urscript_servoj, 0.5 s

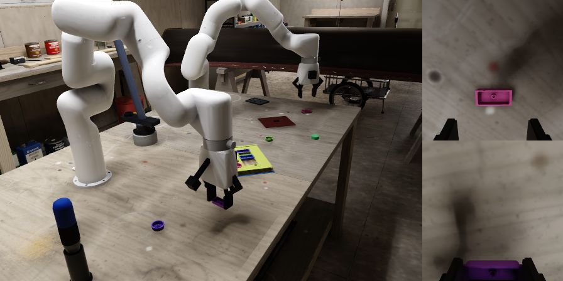R joints 0 17 4 125 -2 38 -73, 545 -298 63, 0 0 -100, -98 20 0, 52. L joints -16 23 -25 111 12 48 83, 478 666 101, 0 0 -100, 77 64 0, 61. Camera 950 -951 555, -50 77 -39, 85 53 -4
servoj([0.0074, 0.3044, 0.0614, 2.1749, -0.0333, 0.6643, -1.2811]) # right
rq_move(106) # right
servoj([-0.2774, 0.4009, -0.4320, 1.9443, 0.2179, 0.8411, 1.4421]) # left
rq_move(79) # left

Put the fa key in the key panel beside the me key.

servoj([0.1171, 0.2871, 0.1801, 2.1904, -0.0813, 0.6689, -1.3442]) # right
rq_move(130) # right
